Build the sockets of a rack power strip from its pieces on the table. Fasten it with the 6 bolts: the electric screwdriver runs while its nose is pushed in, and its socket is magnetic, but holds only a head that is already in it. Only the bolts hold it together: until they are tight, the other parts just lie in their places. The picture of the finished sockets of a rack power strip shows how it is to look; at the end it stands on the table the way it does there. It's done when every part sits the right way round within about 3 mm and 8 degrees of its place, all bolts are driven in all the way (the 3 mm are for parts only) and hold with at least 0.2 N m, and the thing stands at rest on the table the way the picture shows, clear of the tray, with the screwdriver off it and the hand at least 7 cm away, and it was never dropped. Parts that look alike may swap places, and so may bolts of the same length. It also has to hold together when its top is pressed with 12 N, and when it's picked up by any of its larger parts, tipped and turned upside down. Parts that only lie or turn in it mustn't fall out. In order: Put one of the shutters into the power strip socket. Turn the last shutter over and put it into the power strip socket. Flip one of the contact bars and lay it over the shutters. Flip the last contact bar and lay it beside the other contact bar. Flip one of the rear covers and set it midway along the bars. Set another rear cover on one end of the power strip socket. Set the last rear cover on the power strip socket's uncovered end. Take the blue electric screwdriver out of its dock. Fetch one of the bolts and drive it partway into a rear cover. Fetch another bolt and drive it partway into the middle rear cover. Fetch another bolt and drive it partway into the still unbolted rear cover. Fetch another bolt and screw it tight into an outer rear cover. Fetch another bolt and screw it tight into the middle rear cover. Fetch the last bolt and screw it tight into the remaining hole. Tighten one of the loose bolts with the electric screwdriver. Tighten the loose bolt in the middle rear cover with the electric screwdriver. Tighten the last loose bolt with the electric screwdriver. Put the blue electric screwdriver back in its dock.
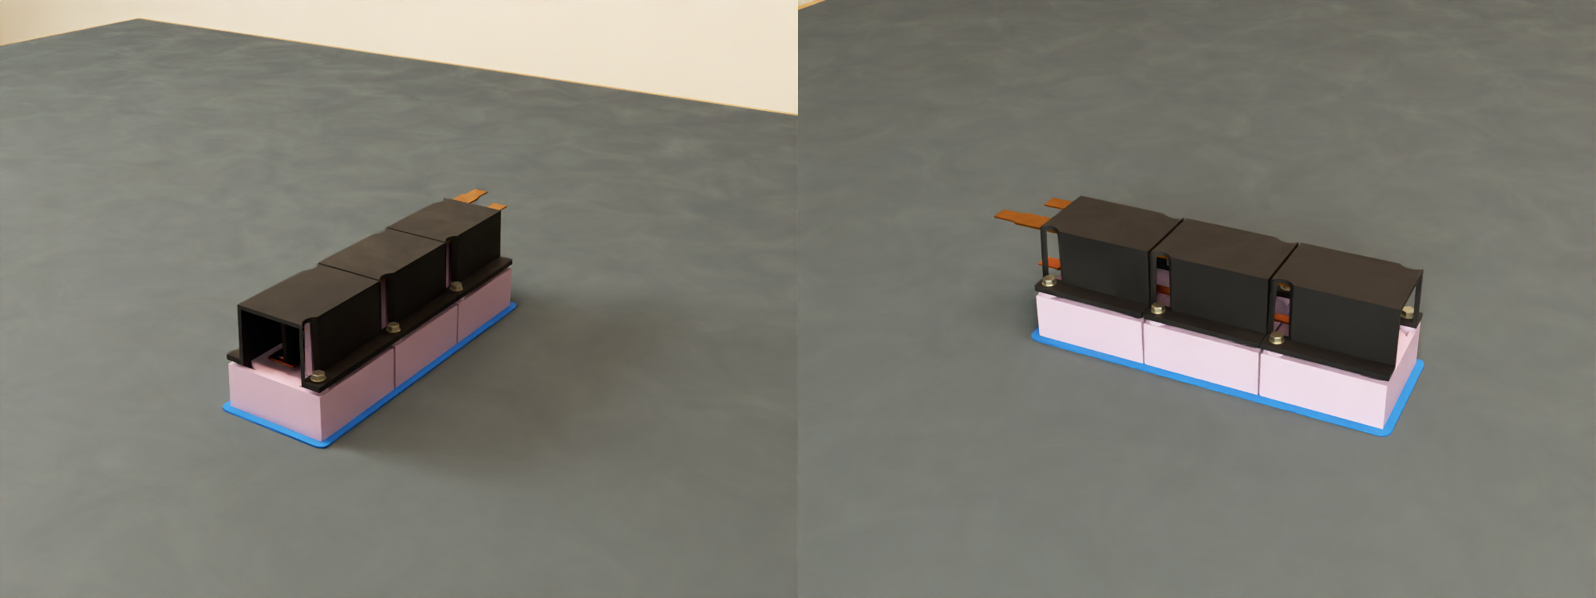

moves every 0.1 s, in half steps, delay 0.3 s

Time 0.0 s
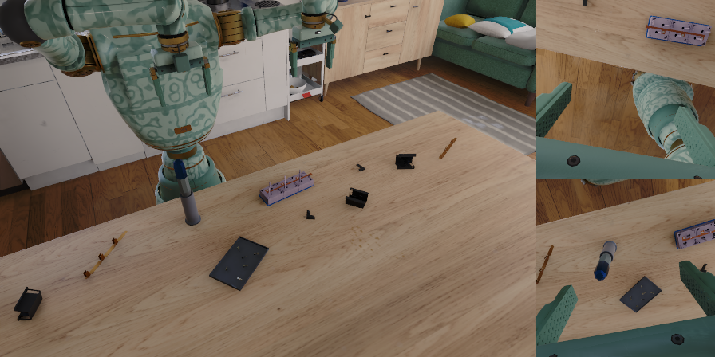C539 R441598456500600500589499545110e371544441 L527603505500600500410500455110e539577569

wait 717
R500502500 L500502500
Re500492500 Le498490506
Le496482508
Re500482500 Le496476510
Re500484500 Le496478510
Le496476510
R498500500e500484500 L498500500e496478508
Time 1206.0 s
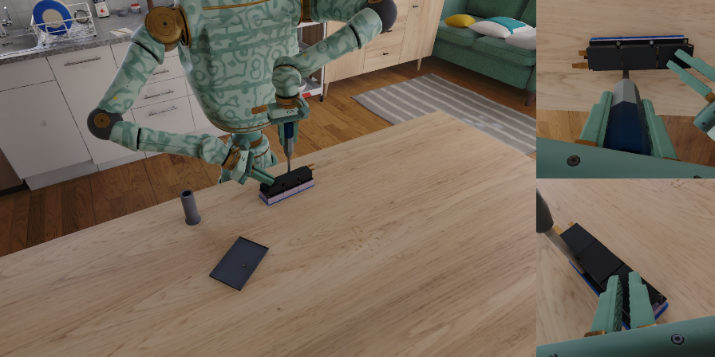C539 R494672462582557494493500400009e381615461 L508648478501600500404501472029e569564499

L500496500
L500488500
L500488500
L498484500
L498480502
R496504502 L498480502
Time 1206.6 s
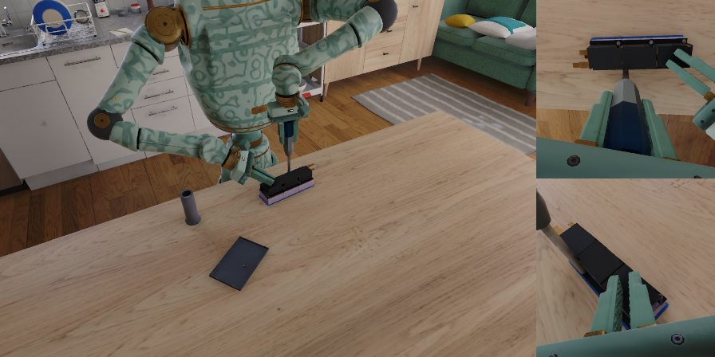C539 R494672462582557494493500400009e381615461 L508647478501600500404501472029e570563499

R488494502 L500480500
R480484500502502502500 L500478500
R474474495504508502500 L500470502
R474474487510514502500 L500466502
R483488476516522502500 L498472502
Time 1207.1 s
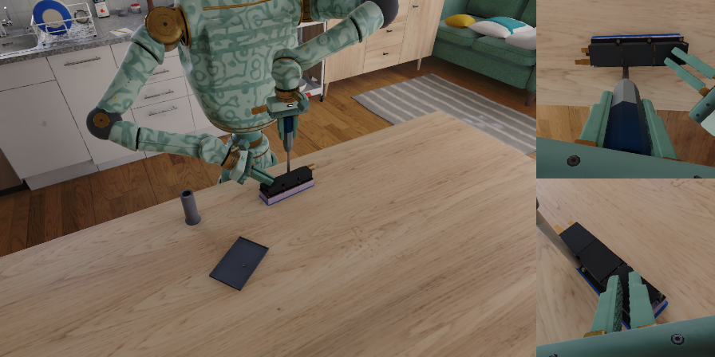C539 R493672462582557494493500400009e380615461 L508642478500600500404501472029e570560500

R493498468518528502500 L498482500
R495502466520530502500 L500492500
R495502466520530502500 L500496500
R495502468520532502500
R495502468520532502500
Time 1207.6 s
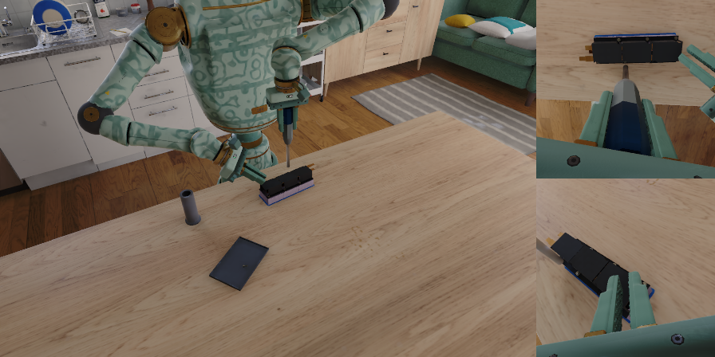C539 R488667457579559488478510403009e376612463 L508636478500600500404501472029e570555501

R495502468520530502500
R495502466520530504500
R493502468520530504500
R493502468520532502500
R493502470520532502500
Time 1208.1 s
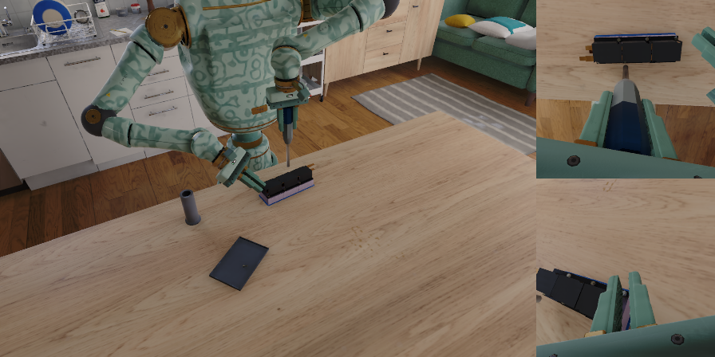C539 R487668447574564478451527417009e376614464 L508635478501600500404501472029e570555501

R495500470520530504500
R493500468520530504500e514512500
R493502468518530502500
R493502468518530502500
R493502468520530504500
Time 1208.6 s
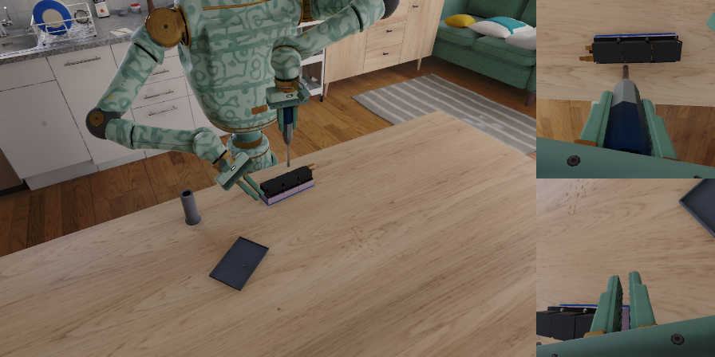C539 R486668438565571471430540441009e379617464 L508635478501600500404501472029e570555501

R495502470520530504500
R495502470520530502500
R493502470520532502500
R493500470520532504500
R493500470520530504500
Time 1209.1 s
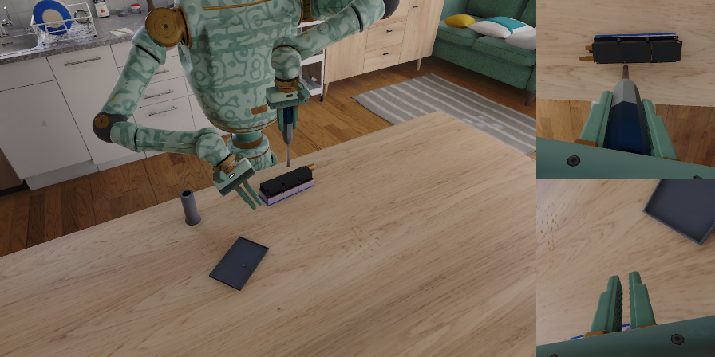C539 R484669429554578468416547472009e383619463 L508635478501600500404501472029e570555501

R495502470520530502500
R495500470520530502500
R493500472520530504500
R493500472520530504500
R493500472520530502500
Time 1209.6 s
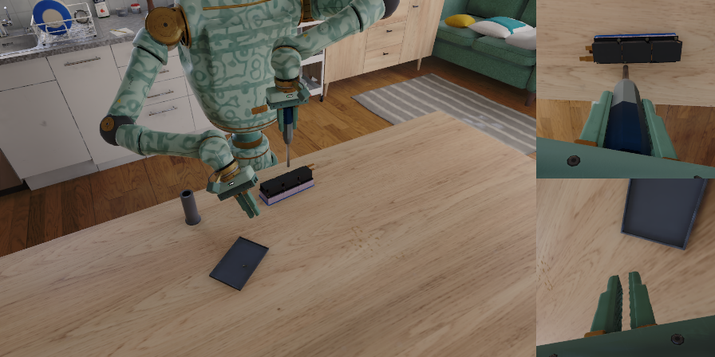C539 R483670421543585470412547506009e389620460 L508635478501600500404501472029e570555501

R493500472520530502500
R493502472520530504500
R495502472520530504500
R495502472520530502500
R495502474520530502500
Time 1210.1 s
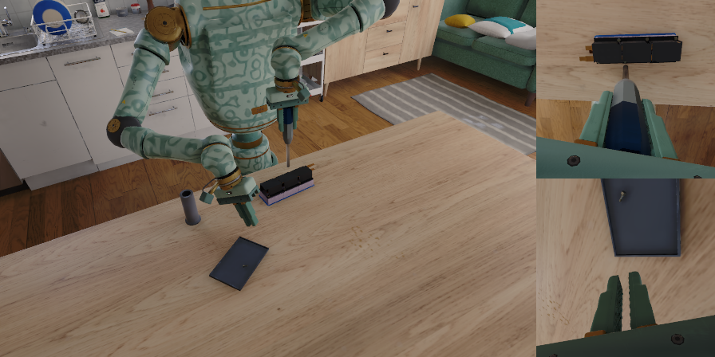C539 R481670412534591476418541539009e395619456 L508635478501600500404501472029e570555501

R493500474518530504500
R493498474518530504500
R493498472520530502500
R495498472520532502500
R495500474520532502500
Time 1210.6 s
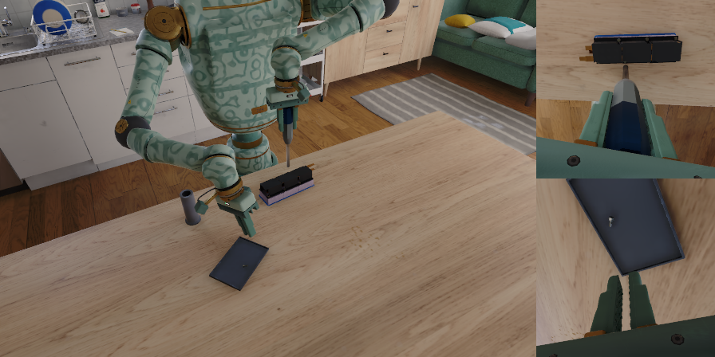C539 R479671405526595485432529568009e403618452 L508635478501600500404501472029e570555501

R495500474520530504500
R493500472520530504500
R495500472520530502500
R497504476516528502500
R498516486510516502500
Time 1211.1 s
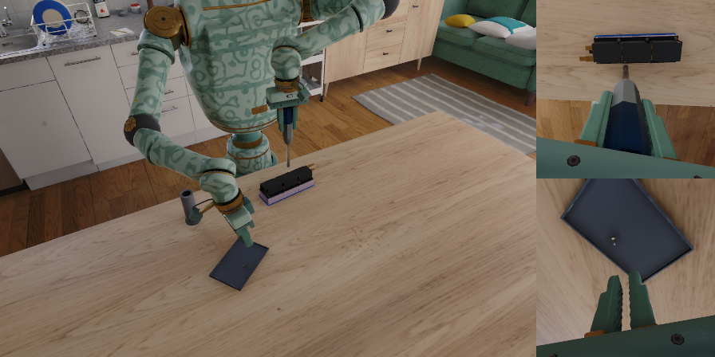C539 R478672397521598498455512588009e412615448 L508635478501600500404501472029e570555501

R498522494504506502500
R500514498500502500500
hold
hold
hold
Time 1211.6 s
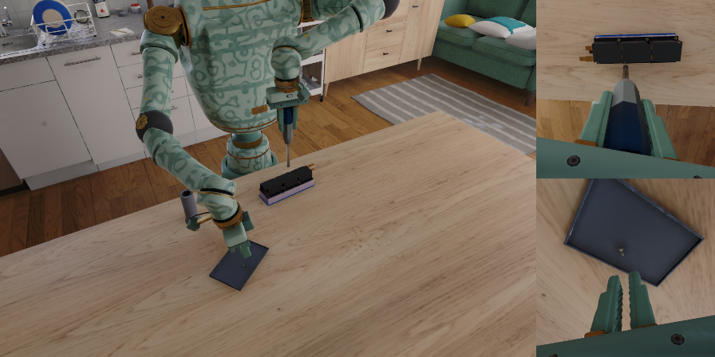C539 R477675392520598507472499596009e421612445 L508635478501600500404501472029e570555501

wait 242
R500502500
R500512502
R500524502
R500536502500498500500
R500544504500496500500
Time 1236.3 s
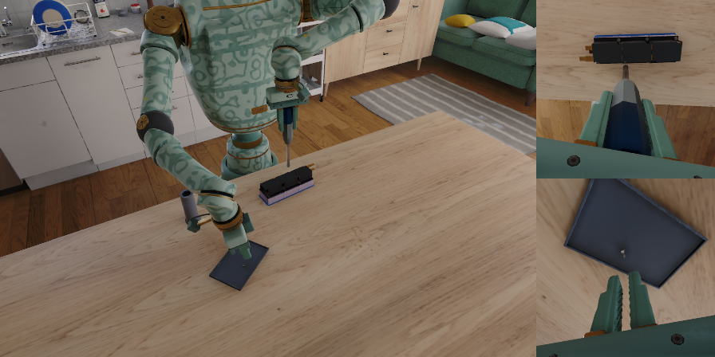C539 R477676392520598506473500596009e421612446 L508635478501600500404501472029e570555501

R500536502
R502524502
R500512500
R500506502
hold
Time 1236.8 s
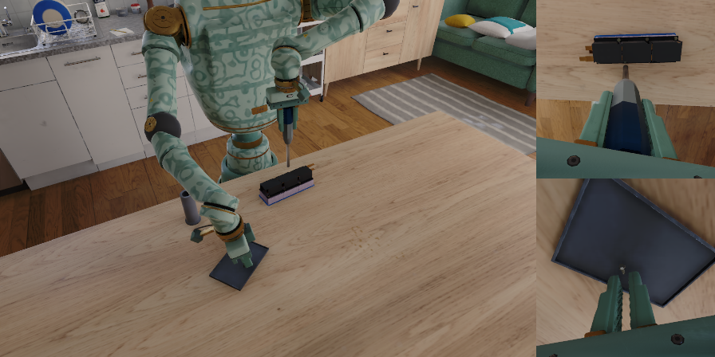C539 R477685392520598507471499596009e425614447 L508635478501600500404501472029e570555501

hold
R500500500500500500503
R500500500500500500503
R500498500500500500496
hold
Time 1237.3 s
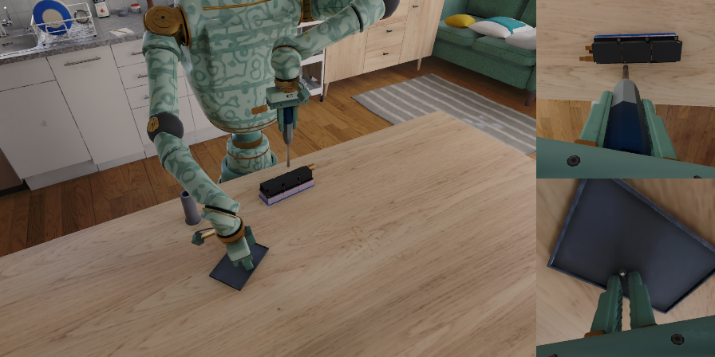C539 R477687392520598506471500596009e426614447 L508635478501600500404501472029e570555501

hold
hold
hold
R500500502500500500494
hold
hold
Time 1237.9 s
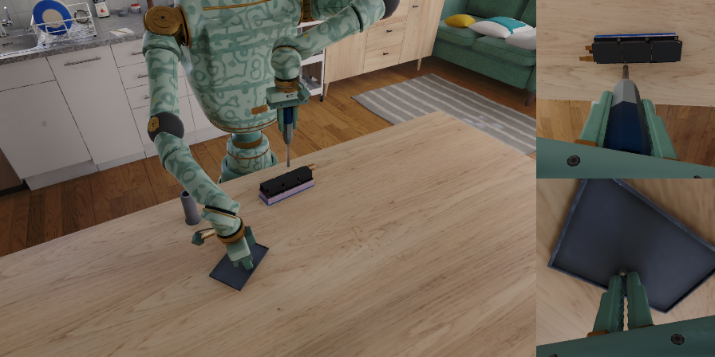C539 R477687392520598507471499596006e427614447 L508635478500600500404501472029e570555501

hold
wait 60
R500490500 L500496498500502500500
R500472500 L498494494500506500500
R498454506496496500500 L498492488500510500500
R496444520490490500500 L496490482500512500500
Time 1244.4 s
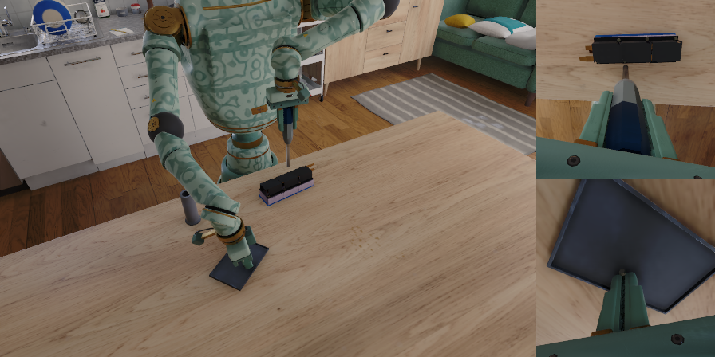C539 R477687392520598507471499596002e427614447 L508635478500600500404501472029e570555501

R495454534484482502500 L496488480500514500500
R493474548480476504500 L496486478498516500500
R493490554476474505500 L498488478498516500500
R495496558476472503500 L496486478500516500500
R495496558476472503500 L496486478500514500500
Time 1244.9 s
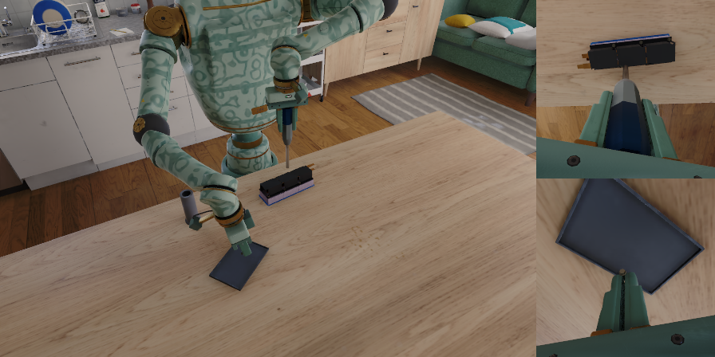C539 R477676396519598500464507593002e415615448 L507634474500600501402501481029e569556500

R495496554476472505500 L496486478500514500500
R497496552476472505500 L496488478500516500500
R499494550474472505500 L493488476498516500500
R499492546474472505500 L494488478498514500500
R499492542476472505500 L496488478500514500500
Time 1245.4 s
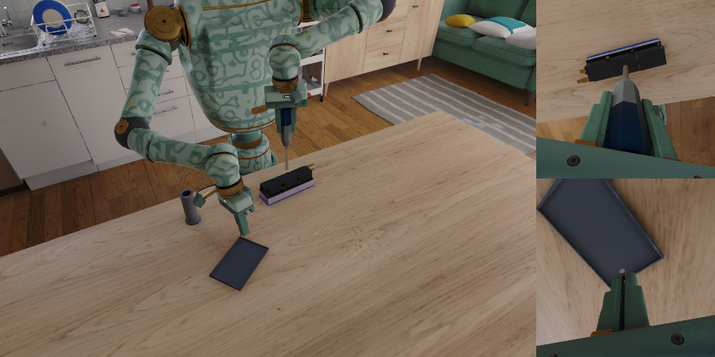C539 R475674410517597482442525577002e401619454 L507631467500600501400500495029e567556499

R503492540476472505500 L498486478500516500500
R507492538474472505500 L498486478500516500500
R507492536474472503500 L496488478500516500500
R507492536474474503500 L494488478498516500500
R507492534474474505500 L493488476498514500500
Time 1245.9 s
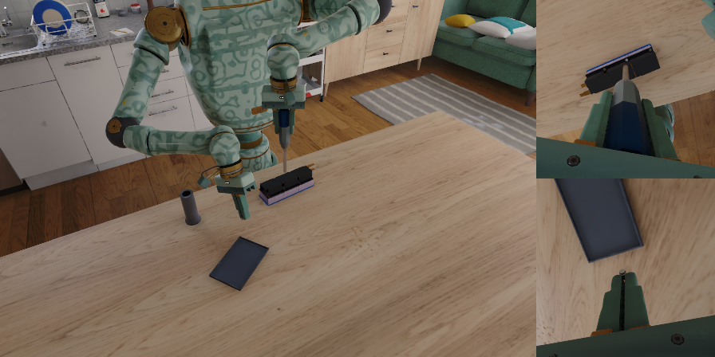C539 R475672423521591465423537552002e393621458 L506628461500600500401500510029e564557497

R507494532474472505500 L496488478500514500500
R509494532474472505500 L496488478500516500500
R509492532474472505500 L494488478498516500500
R511492530474472503500 L496486478498516500500
R513492528476472503500 L496486478500514500500
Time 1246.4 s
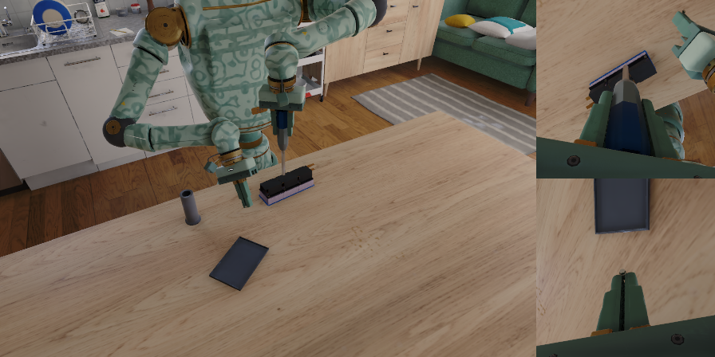C539 R477670432529581450412543520002e389622462 L504625454500600500403500525029e561559495

R513494526476472505500 L496490478500514500500
R515494524474472505500 L496492478500516500500
R517492524474472503500 L496498484498512500500
R518490522474472503500 L498504492
R518492518474472505500 L500506498
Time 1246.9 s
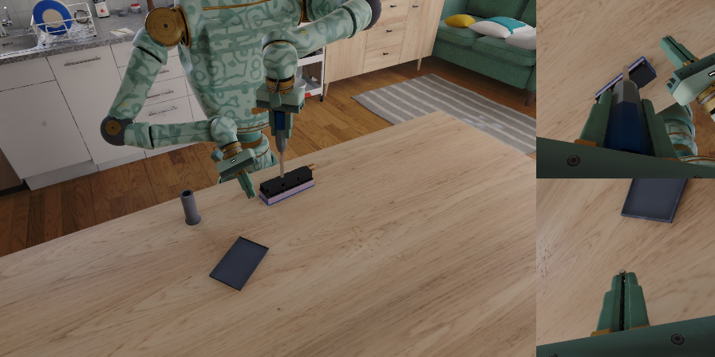C539 R481669440540570441410540486002e386623464 L503623447500600500408500538029e557560493

R520492516474472505500
R520492514474472503500
R522492511474474503500
R522492509474472505500
R524490509476472505500
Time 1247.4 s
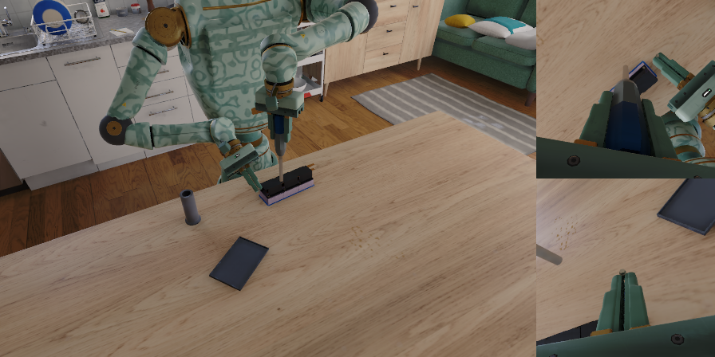C539 R486667445554556437416530454002e386622464 L503624445500600499410500543029e555561493

R526490507476472503500
R524490507474472503500 L500498502502502500500
R528496503476474505500
R538504493480478502500 L498498502500500500500
R542510487486484502500
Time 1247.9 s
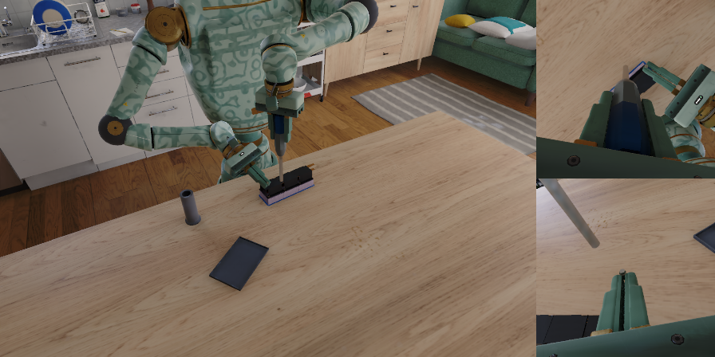C539 R492665448568544441431513429002e387620462 L503624445500600499410500543029e555561493

R534514485 L500496500
R522510490
hold
hold
hold
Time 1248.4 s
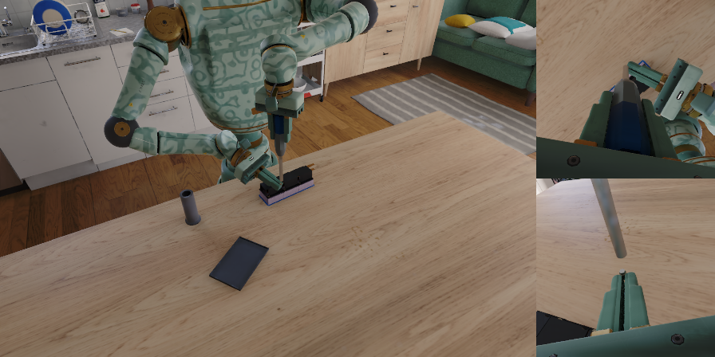C539 R501666446577537447444499417002e393620458 L503624445500600500410500544029e555561492

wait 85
L500500502500504500500
L502504504500512500500
L504508504500520500500
L506512504500526500500
L504514502500524500500
